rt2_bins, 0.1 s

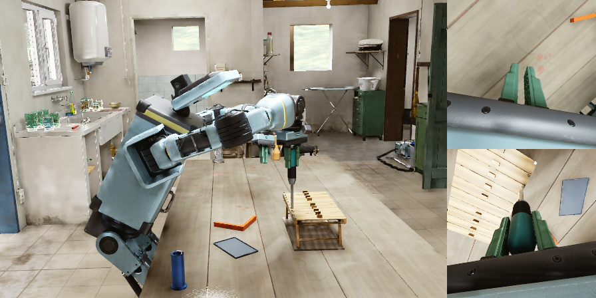R 533 -209 1054, 0 -1 -100, -76 -66 0, 31. L 470 254 959, 0 -34 -94, -77 -60 22, 10. Base. Camera 319 -1681 1416, -2 98 -20, 100 1 -3

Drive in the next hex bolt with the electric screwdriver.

0 129 126 127 127 130 128 255 128 128 128 128 128 128 231 128 128 128
